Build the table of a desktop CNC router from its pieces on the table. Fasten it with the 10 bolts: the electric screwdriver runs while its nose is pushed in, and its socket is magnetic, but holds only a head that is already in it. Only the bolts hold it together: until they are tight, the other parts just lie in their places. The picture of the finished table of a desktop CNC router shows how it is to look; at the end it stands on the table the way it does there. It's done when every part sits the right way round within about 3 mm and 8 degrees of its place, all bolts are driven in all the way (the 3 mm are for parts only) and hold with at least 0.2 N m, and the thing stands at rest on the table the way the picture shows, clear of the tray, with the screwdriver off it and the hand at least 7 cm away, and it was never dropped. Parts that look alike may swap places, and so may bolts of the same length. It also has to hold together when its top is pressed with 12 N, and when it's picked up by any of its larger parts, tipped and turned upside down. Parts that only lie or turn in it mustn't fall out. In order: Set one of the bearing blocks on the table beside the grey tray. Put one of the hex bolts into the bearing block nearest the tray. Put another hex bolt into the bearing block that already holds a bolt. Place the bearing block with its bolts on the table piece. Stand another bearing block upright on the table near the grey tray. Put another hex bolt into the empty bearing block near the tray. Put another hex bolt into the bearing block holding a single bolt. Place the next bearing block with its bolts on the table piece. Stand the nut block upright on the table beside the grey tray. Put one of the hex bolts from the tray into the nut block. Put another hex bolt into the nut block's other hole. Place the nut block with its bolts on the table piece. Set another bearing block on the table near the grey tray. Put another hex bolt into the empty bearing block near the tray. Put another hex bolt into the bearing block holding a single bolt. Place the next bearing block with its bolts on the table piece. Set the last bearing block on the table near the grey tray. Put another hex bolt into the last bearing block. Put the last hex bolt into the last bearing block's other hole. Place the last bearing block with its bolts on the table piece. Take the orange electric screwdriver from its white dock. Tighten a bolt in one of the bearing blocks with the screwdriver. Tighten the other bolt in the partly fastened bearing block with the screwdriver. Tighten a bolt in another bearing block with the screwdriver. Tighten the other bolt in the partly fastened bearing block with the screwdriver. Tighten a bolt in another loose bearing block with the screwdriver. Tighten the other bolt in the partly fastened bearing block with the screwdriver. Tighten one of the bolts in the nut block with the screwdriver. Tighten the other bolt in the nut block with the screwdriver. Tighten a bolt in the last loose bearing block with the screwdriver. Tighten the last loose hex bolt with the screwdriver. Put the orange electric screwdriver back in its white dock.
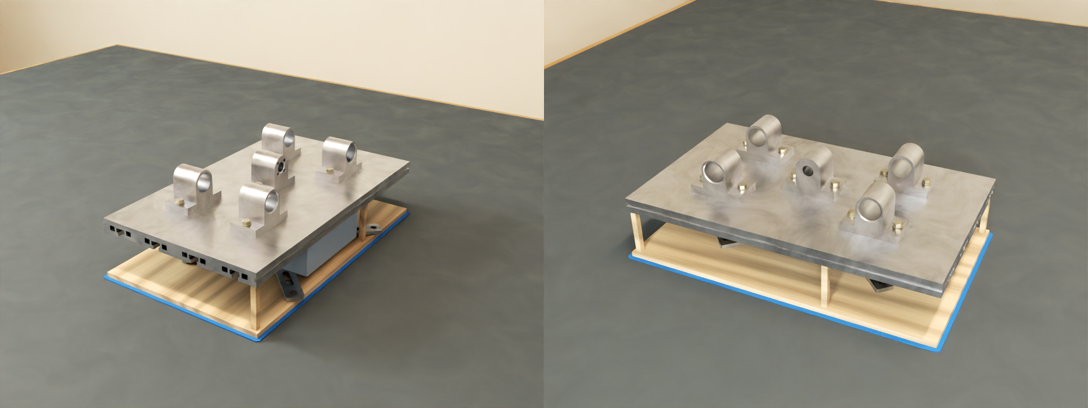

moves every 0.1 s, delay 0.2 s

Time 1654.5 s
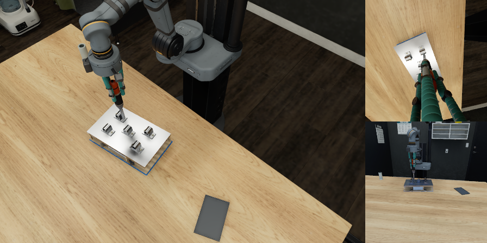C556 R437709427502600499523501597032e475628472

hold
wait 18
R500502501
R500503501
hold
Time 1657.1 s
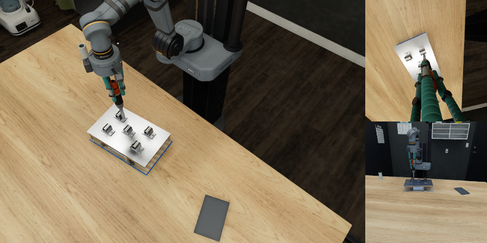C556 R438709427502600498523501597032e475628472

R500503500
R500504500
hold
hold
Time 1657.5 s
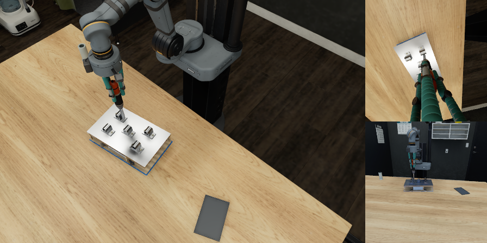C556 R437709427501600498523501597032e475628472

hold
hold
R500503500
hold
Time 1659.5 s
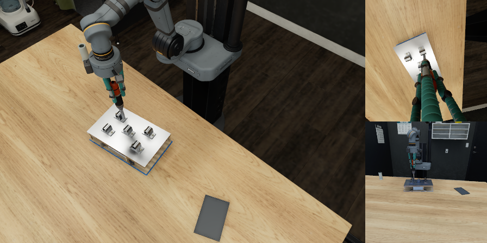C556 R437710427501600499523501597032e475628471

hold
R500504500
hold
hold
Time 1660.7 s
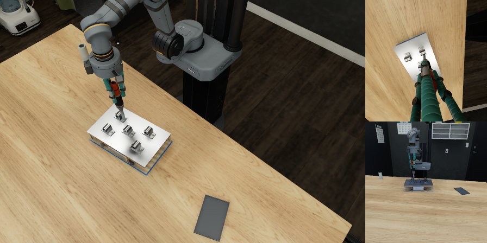C556 R437711427501600499523501597032e475628471

hold
hold
hold
hold
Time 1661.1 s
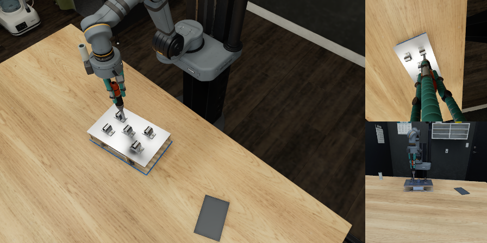C556 R438711427501600499522501597032e475628471

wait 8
R500501500
R500497500
R500495501
R500493501
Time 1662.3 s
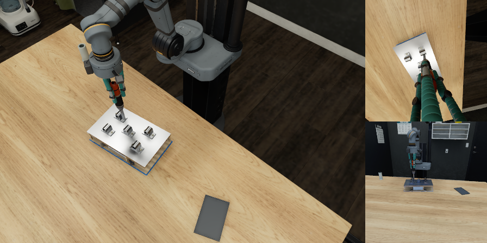C556 R437711427501600499523501597032e475628471

R500488501
R500485500
R500481499
R499477501
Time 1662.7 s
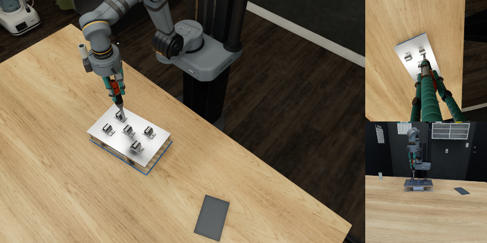C556 R437707427502600499523501597032e475628472

R491481507
R481490514
R478499515
R483504510
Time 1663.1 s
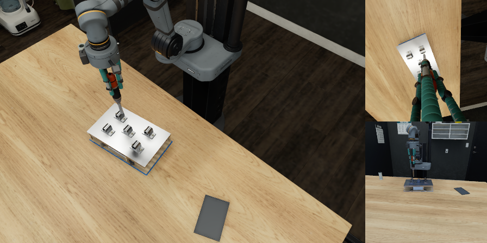C556 R435699429501600499523501597032e473628473

R492504505
hold
hold
hold
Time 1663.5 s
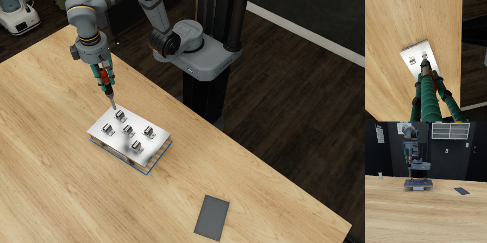C556 R429700433502600499523501597032e471628474

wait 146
R500500499
R500502498
R500504498
R500506500
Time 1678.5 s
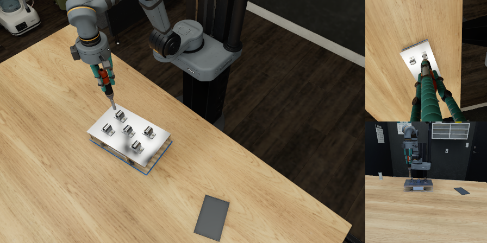C556 R429701433502600499523501597032e471628474

R501508500
R501509500
R500508500
R500506501
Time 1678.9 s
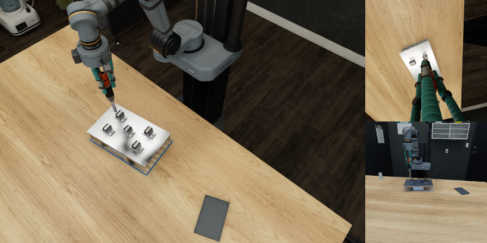C556 R429705432502600499523501597032e471628474

R500503501
R500502500
R500501500
R501501500
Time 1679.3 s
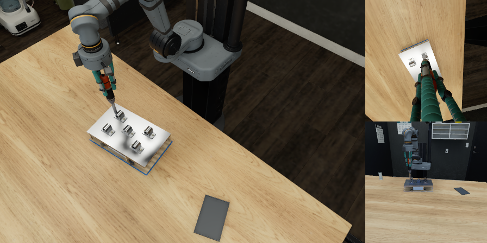C556 R429707432502600499523501597032e471628473

R501501500
R500501500
R500502500
R500503500
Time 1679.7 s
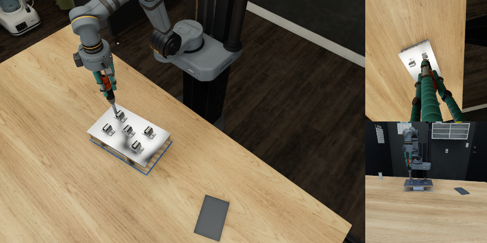C556 R429708432501600499523501597032e471628473

R500503500
R500503500
hold
hold
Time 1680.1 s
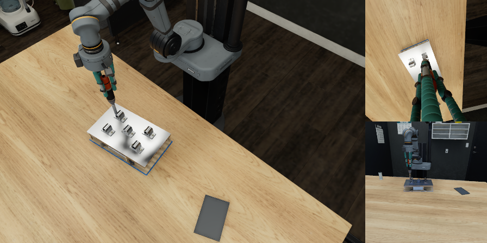C556 R429708432501600499523501597032e471628473

hold
hold
hold
hold
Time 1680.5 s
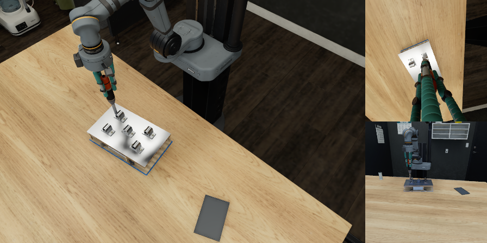C556 R429709432501600499523501597032e471628473

hold
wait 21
R500502500
hold
R500503500
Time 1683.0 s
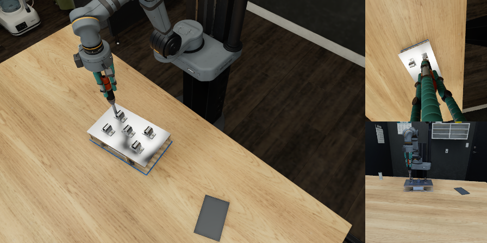C556 R429709432501600499523501597032e471628473

hold
hold
R500503499
hold
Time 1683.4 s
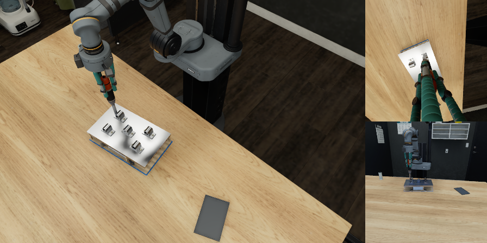C556 R429709432501600499523501597032e471628473

R500503500
R500503500
hold
hold
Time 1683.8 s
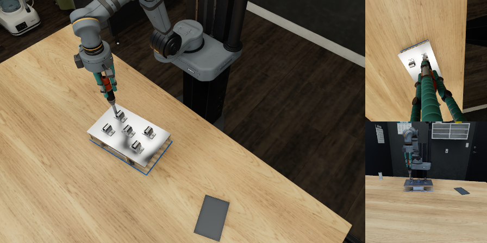C556 R429709432501600499523501597032e471628473

R500503499
R500504500
hold
hold
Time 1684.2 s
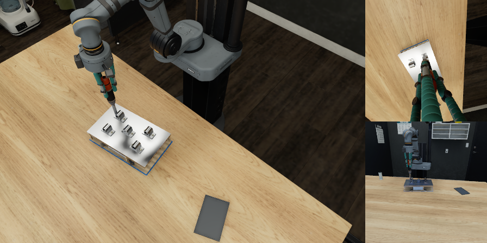C556 R429710432501600499523501597032e471628473

hold
hold
hold
R500503499
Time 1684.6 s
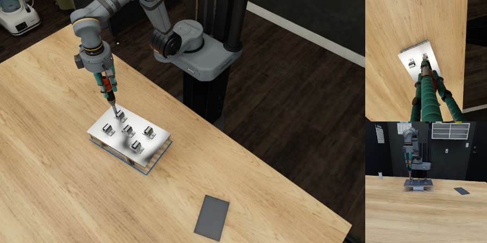C556 R429710432501600499523501597032e471628473

R500504499
hold
R500503500
hold
